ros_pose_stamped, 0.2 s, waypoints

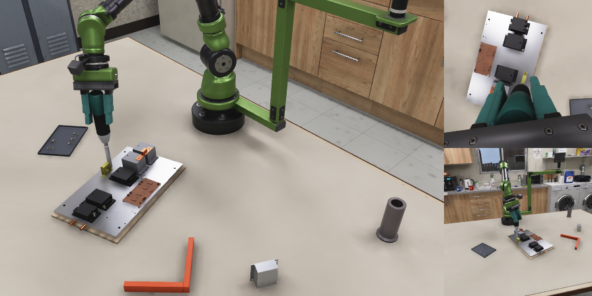R 404 18 187, 24 26 -94, 73 -68 0, 38. Camera 781 890 757, -54 -60 -59, -74 67 0
pose: {position: {x: 0.4037, y: 0.0177, z: 0.1869}, orientation: {x: -0.902, y: -0.393, z: -0.163, w: 0.072}}
gripper: {position: 0.0384}

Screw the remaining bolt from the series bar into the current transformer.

pose: {position: {x: 0.4037, y: 0.0177, z: 0.1849}, orientation: {x: -0.902, y: -0.393, z: -0.163, w: 0.071}}
gripper: {position: 0.0014}
